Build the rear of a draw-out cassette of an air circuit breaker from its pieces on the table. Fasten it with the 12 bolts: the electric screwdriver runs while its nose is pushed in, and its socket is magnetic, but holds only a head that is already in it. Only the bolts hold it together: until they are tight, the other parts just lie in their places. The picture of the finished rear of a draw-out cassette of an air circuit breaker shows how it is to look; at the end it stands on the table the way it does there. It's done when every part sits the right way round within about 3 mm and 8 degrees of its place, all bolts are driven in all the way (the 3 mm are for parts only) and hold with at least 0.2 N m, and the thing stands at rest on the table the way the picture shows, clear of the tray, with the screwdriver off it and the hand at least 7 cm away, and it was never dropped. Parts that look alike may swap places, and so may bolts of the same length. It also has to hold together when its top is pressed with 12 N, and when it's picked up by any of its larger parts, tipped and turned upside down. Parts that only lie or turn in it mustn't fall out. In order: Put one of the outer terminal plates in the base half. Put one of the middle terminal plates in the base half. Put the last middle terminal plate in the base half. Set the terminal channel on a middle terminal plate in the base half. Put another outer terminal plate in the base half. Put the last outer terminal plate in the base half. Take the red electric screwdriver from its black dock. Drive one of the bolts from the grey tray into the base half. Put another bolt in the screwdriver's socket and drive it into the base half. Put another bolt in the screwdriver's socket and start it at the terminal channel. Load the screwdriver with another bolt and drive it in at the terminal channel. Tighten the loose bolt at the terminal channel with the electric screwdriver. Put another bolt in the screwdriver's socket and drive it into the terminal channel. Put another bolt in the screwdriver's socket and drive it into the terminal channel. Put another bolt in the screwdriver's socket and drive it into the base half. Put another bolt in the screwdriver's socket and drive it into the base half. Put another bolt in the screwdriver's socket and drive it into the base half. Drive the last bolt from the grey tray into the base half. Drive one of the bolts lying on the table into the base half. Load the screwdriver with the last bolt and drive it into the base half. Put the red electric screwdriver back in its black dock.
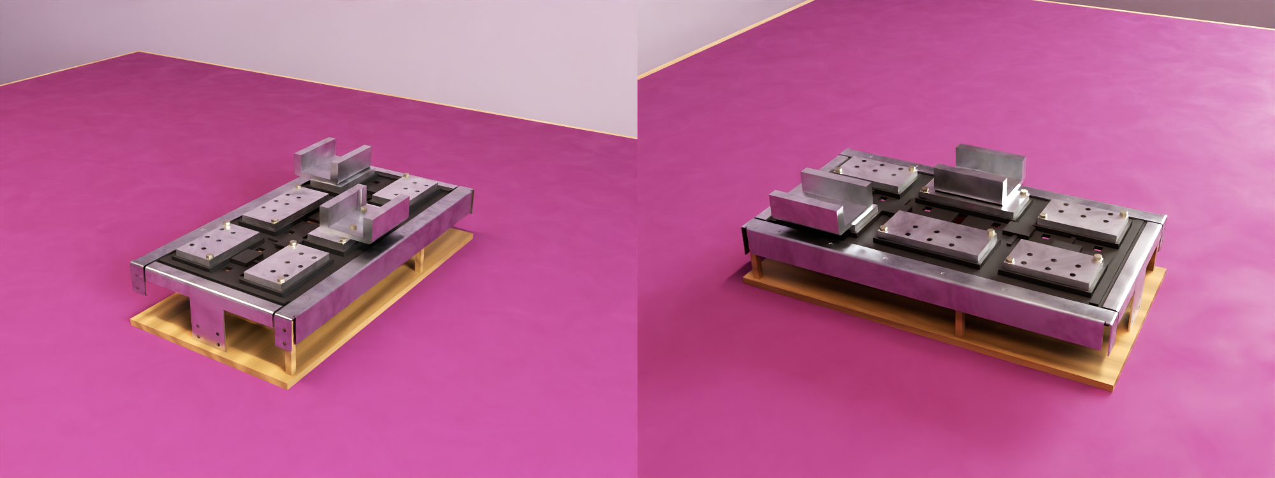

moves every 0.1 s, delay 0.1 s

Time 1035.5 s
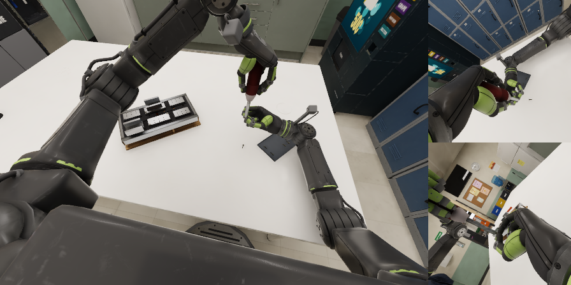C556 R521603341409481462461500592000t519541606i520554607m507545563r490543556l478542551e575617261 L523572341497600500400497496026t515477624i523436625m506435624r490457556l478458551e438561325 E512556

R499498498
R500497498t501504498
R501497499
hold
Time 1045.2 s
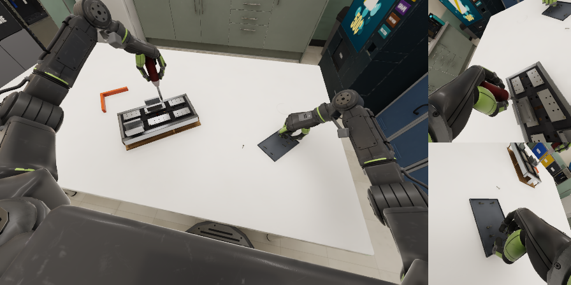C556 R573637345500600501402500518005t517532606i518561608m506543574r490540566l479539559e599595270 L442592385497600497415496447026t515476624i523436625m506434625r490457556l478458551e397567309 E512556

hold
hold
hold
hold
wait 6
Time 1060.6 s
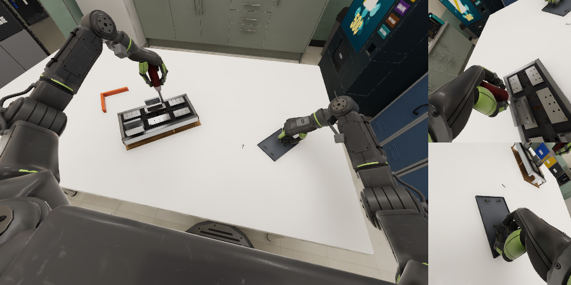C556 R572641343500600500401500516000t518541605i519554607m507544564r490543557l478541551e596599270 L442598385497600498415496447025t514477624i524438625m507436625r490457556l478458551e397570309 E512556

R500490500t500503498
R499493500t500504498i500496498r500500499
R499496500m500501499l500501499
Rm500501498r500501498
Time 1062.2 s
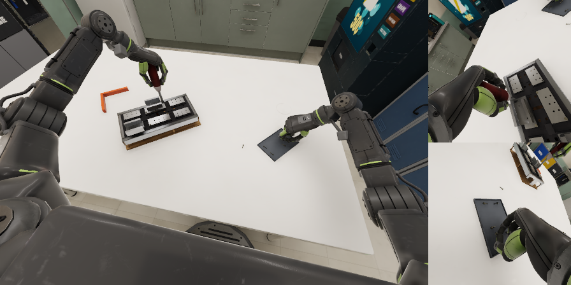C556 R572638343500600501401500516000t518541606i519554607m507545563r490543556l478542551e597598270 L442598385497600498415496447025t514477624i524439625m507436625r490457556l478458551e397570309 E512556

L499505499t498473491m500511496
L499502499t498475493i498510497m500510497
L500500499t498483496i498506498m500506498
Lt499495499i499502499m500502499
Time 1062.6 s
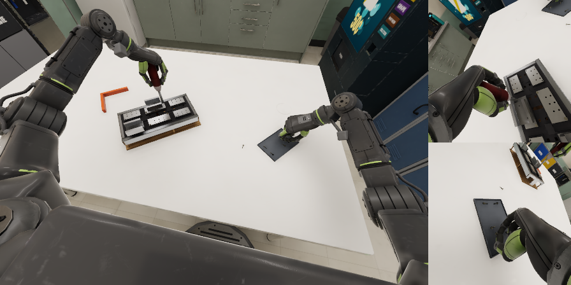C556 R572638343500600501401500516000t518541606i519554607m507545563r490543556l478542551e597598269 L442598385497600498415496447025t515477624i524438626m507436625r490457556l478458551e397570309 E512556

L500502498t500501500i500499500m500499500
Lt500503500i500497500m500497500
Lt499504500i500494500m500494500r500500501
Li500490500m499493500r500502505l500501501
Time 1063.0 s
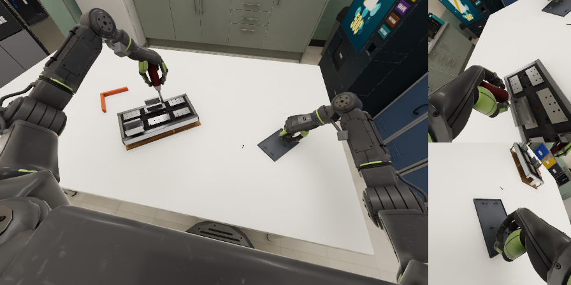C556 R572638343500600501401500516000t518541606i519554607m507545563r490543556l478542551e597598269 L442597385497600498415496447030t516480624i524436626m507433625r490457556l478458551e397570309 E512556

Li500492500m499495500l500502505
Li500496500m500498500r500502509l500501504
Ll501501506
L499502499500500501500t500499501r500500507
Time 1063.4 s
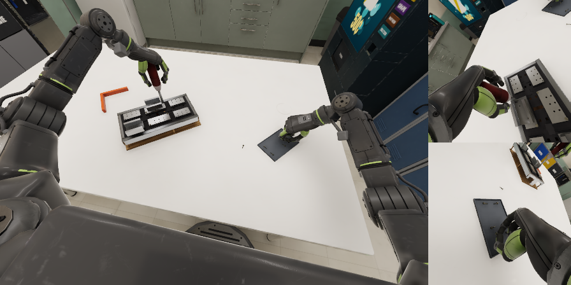C556 R572638343500600501401500516000t518541606i519554607m507545563r490543556l478542551e597598269 L442597385497600498415496447040t515482624i524428626m506428625r490459563l478460555e397570309 E512556

Ri501495497 L498502499500500502500r500500507l501501504
L498503499500500502500l500500502
Lt500498500r500501500
L499502498499500501500r500500498
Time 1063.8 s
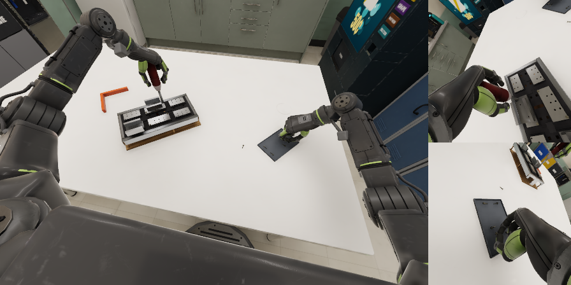C556 R572638343500600501401500516000t518541606i519554607m507545563r490543556l478542551e597598269 L441597386495600499415495447039t515482625i524428626m507428625r490460570l479461559e397569309 E512556

Lt500497500i500506500m499504501r500500496
Lt500498500
Li500506500m500505500
Li500506500m500506500
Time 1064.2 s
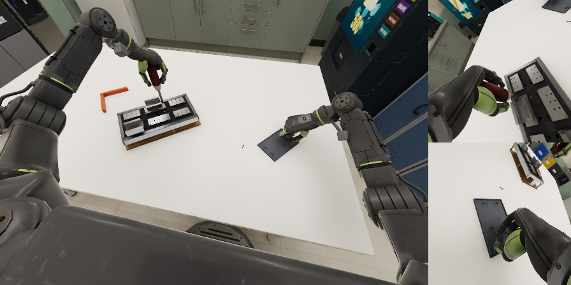C556 R572638343500600501401500516000t518541606i519554607m507545563r490543556l478542551e597598269 L441597385495600498415494447033t515480625i524433626m506431626r490460567l478461559e397569309 E512556

Li500506500m500506500
Lt500497499i500502499m500501499
Lt501490498i499504498m500503498r500500498l501500499
L499503498t501483497i498506498m500506497r500500497l501500497
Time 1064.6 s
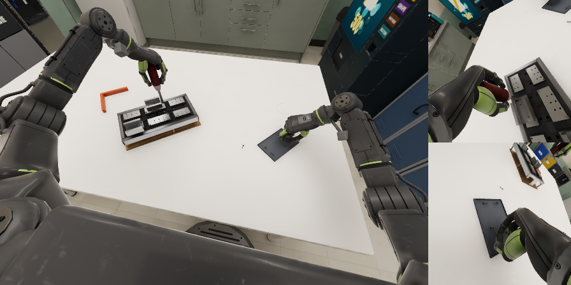C556 R572638343500600501401500516000t518541606i519554607m507545563r490543556l478542551e597598269 L441597385495600499415495447030t515479624i524435626m506434626r490460567l478461559e397569309 E512556

Lt501482496i498509498m500508497
Lr500500497
L500502499500500501500i499509497r500500497l500500498
Ll500500498
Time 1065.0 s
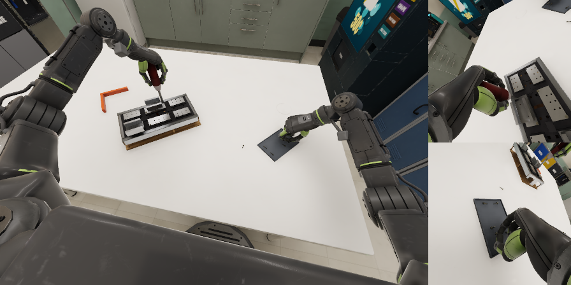C556 R572638343500600501401500516000t518541606i519554607m507545563r490543556l478542551e597598269 L441597386495600499415495447026t515476624i524435626m506434625r490460564l479461556e397569309 E512556

L499502498r500500497l500499498
Lr500500497l501499498
Ll501499498
Rt500504499 Lr500499497l500499498
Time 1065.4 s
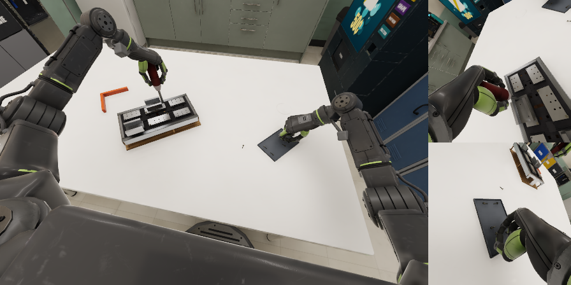C556 R572638343500600501401500516000t518541606i519554607m507545563r490543556l478542551e597598269 L441597385494600499415495447026t516476624i524435625m507434625r490460561l479460554e397569309 E512556

Ll500500498
Lr500499497l500500498
Ll500499498
Lr500499498
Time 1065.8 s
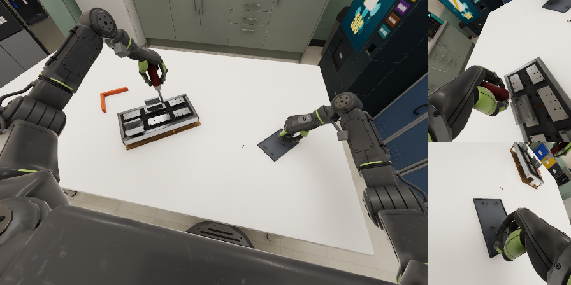C556 R572638343500600501401500516000t518541606i519554608m507545563r490543556l478542551e597598269 L441597385494600499415495447026t516476624i524435625m507434625r490459558l479459552e397569309 E512556

hold
hold
Lt500484496r500499499
hold
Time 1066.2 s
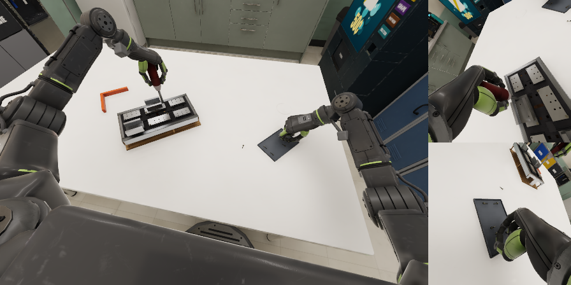C556 R572638343500600501401500516000t518541606i519554608m507545563r490543556l478542551e597598269 L441597385494600499415495447026t516476624i524435625m507434625r490459557l478458551e397569309 E512556

L500501498
L500500498r500499499
L500498498m499508497
L500494498500500500500
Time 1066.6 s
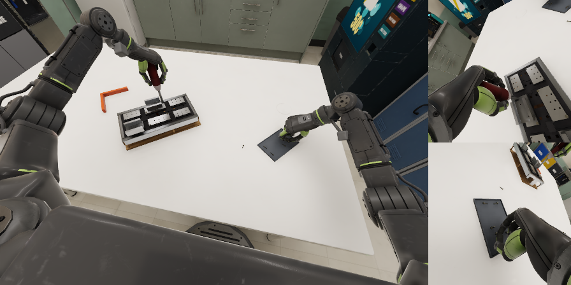C556 R572638343500600501401500516000t518541606i519554608m507545563r490543556l478542551e597598269 L441597385494600499415494447026t515476624i524435625m507434625r490458557l478458551e397569309 E512556

L500488499r500499499
L500479498
L499473495
L494472489
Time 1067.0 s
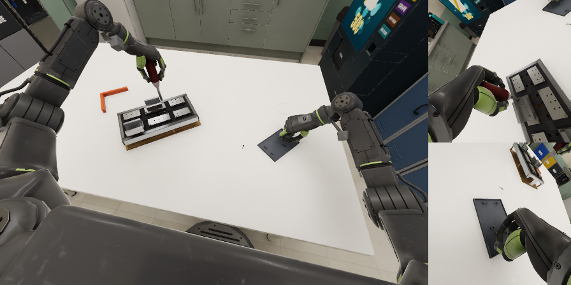C556 R572638343500600501401500516000t518541606i519554608m507545563r490543556l478542551e597598269 L441592385494600499415495447026t515476624i524435625m506434625r490457557l478458551e397568309 E512556

L487474483
L480483477
L475495472
Rt501503498 L476508473
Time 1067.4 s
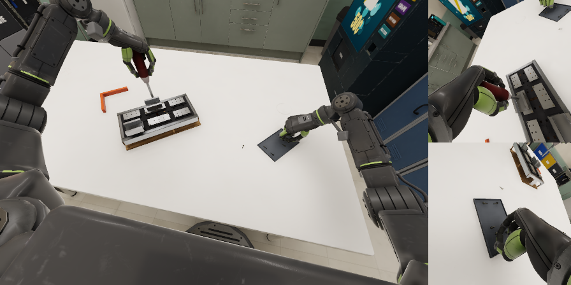C556 R572638343500600501401500516000t518541606i519554608m507545563r490543556l478542551e597598269 L434584377494600499415495447026t515476624i524435625m506434625r490457557l478458551e392565305 E512556

L480517477
L487520485
L493518492
R501499499 L498511496
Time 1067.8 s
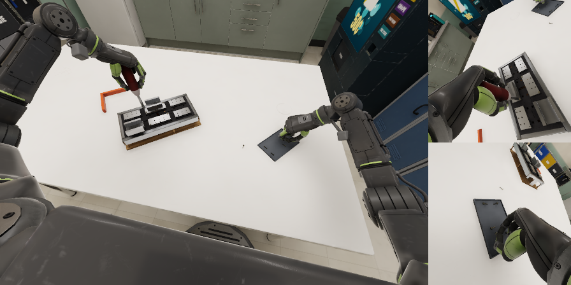C556 R573638343500600501401500516000t518541606i519554607m507545563r490543556l478542551e597598269 L427592369494600499415495447026t515476624i524435625m506434625r490457557l478458551e382566295 E512556

L500505498
hold
L500499499
hold
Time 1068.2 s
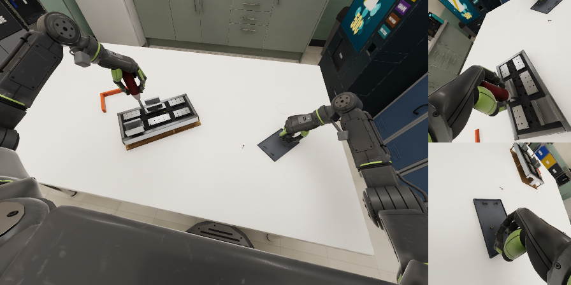C556 R572638343500600501401500516000t518541606i519553607m507545563r490543556l478542551e597598269 L426595369494600499415495447026t515476624i524435625m506434625r490457557l478458551e381567293 E512556

hold
hold
hold
hold
Lt500485496
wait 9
Ri501495496
hold
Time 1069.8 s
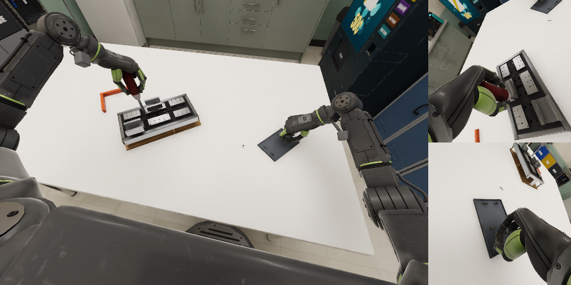C556 R572638343500600501401500516000t518541606i519553607m507545563r490543556l478542551e597598269 L426595369494600499415495447026t515476624i524436625m506434625r490457557l478458551e381567293 E512556

hold
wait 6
Rt500503499
hold
hold
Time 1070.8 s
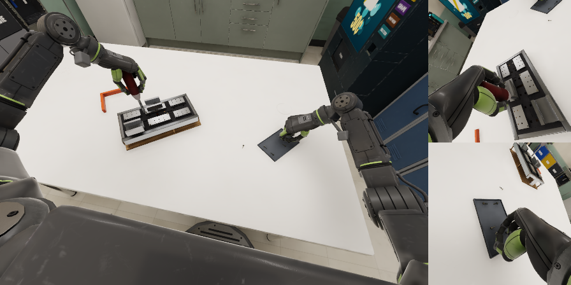C556 R572638343500600501401500516000t518541606i519553607m507545563r490543556l478542551e597598269 L426595369494600499415494447026t515476624i524436625m506434625r490457557l478458551e381567293 E512556

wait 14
L502498499i498509497
L503498500
L504498501
L504498501
L503499501
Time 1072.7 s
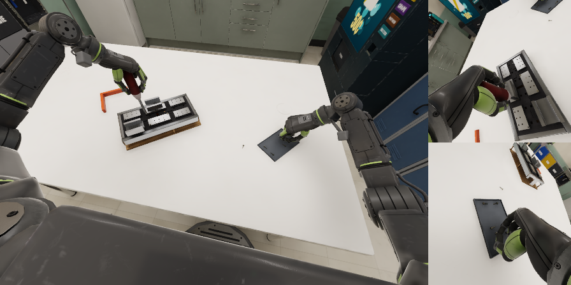C556 R572638343500600501401500516000t518541606i519553607m507545563r490543556l478542551e597598269 L427595370494600499415494447026t515477624i523436625m506434625r490457557l478458551e382568294 E512556

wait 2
L501498498
hold
L502498498
hold
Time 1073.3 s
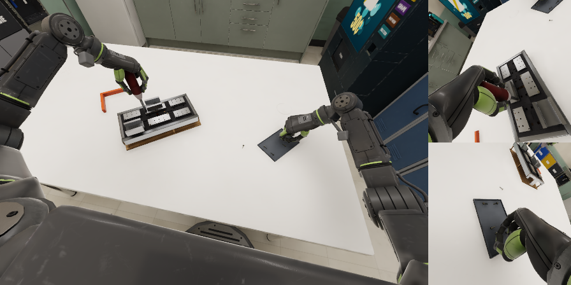C556 R572638343500600501401500516000t518541606i519553607m507545563r490543556l478542551e597598269 L427595370494600499415495447026t515477624i523436625m506434625r490457557l478458551e382568294 E512556

L502498499
L501498500
L499498500
L499498499
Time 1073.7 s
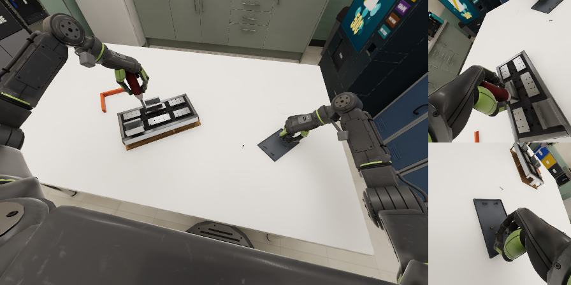C556 R572638343500600501401500516000t518541606i519553607m507545563r490543556l478542551e597598269 L428595370494600499415495447026t515477624i523436625m506434625r490457557l478458551e382568294 E512556

L500498497
hold
L501498498t500485497
hold
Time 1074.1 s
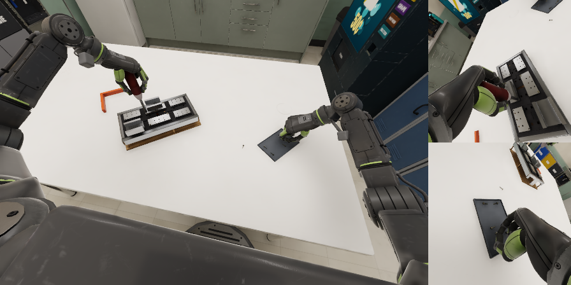C556 R572638343500600501401500516000t518541606i519553607m507545563r490543556l478542551e597598269 L427596370494600499415495447026t515477624i523436625m506434625r490457557l478458551e382568294 E512556

Lm500508496
L501499499
hold
hold
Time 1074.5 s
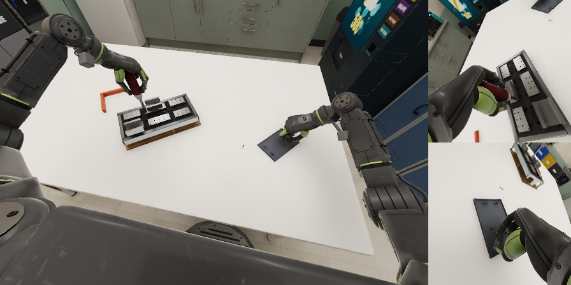C556 R572638343500600501401500516000t518541606i519553607m507545563r490543556l478542551e597598269 L427596370494600499415495447026t514477624i523436625m506435625r490457557l478458551e382568294 E512556

L500499499
hold
hold
hold
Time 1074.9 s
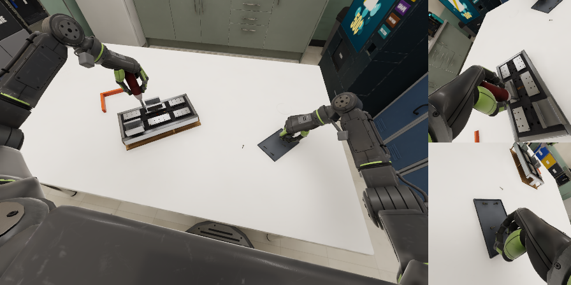C556 R572638343500600501401500516000t518541606i519553607m507545563r490543556l478542551e597598269 L427596370494600499415495447026t514477624i523436625m506435625r490457557l478458551e382568294 E512556

hold
hold
hold
hold
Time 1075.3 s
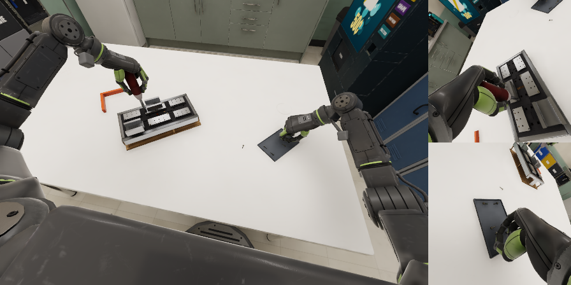C556 R572638343500600501401500516000t518541606i519553607m507545563r490543556l478542551e597598269 L427596370494600499415495447026t514477624i523436625m506435625r490457557l478458551e382568294 E512556

hold
hold
hold
hold
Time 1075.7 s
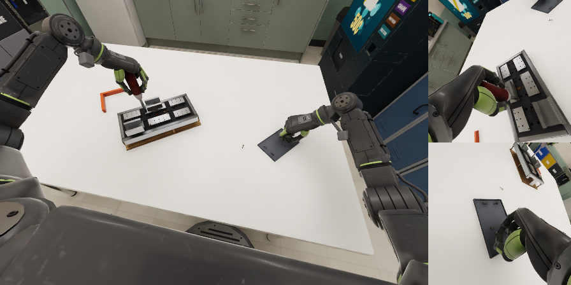C556 R572638343500600501401500516000t518541606i519553607m507545563r490543556l478542551e597598269 L427596370494600499415495447026t514477624i523436625m506435625r490457557l478458551e382568294 E512556

Lm500508497
hold
hold
hold
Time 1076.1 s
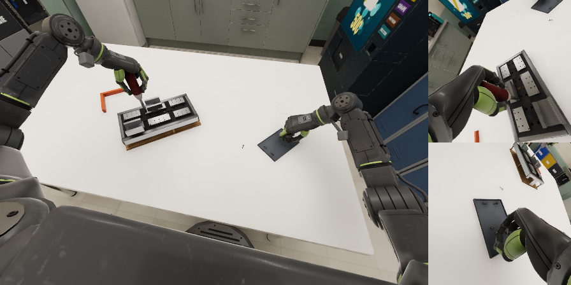C556 R572638343500600501401500516000t518541606i519553607m507545563r490543556l478542551e597598269 L427596370494600499415495447026t514477624i523436625m506435625r490457557l478458551e382568294 E512556

hold
hold
hold
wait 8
L501501499t501476493i499513496m500512495
